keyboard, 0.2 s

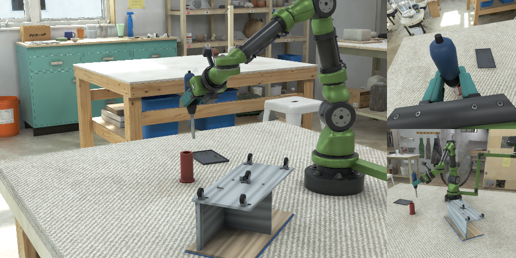R -10 284 1561, -43 53 73, 85 -2 52, 32. Camera 540, 0 23 97, 100 2 0

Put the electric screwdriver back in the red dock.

> a11 f13 w23 i1 e6 j2 x10
